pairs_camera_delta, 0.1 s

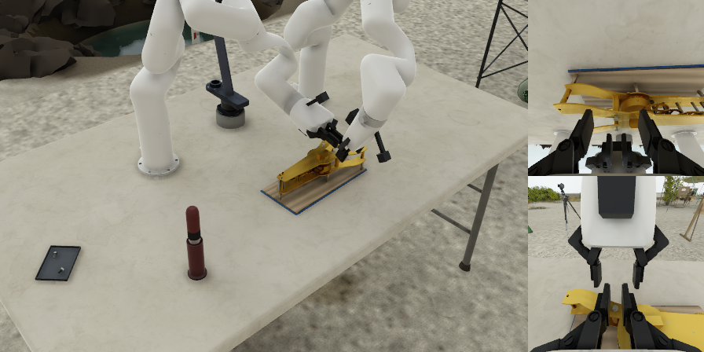R 205 -111 1626, 66 63 -40, -73 41 -55, 15. L 247 -74 1596, -26 55 79, -76 39 -53, 60. Camera 1020, 2 -80 -60

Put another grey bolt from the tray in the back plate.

R: position x=+0 y=-13 z=-8 rotation rx=+0.0 ry=-0.1 rz=+0.0 | L: position x=+0 y=+0 z=+0
